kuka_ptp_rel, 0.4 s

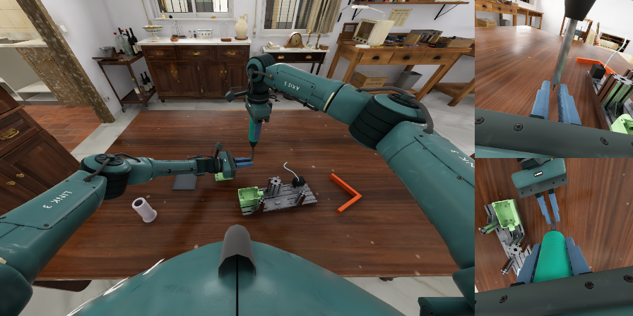R joints 89 11 -83 57 -95 95 -56, 578 -62 225, 0 0 -100, 98 22 0, 36. L joints 68 15 -116 52 37 42 -139, 575 -50 72, 26 -95 -15, -97 -26 0, 14. Torso joints 393. Base. Head 0 45. Camera 111 0 563, 71 0 -71, 0 -100 0

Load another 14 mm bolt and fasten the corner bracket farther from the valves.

R: PTP_REL {A1 0.16, A2 0.69, A3 0.18, A4 1.85, A5 0.24, A6 0.41, A7 1.43}
R: GRIP(0.4)
L: PTP_REL {A1 3.65, A2 7.80, A3 -1.58, A4 10.51, A5 0.82, A6 -3.43, A7 -1.17}
L: GRIP(18.1)
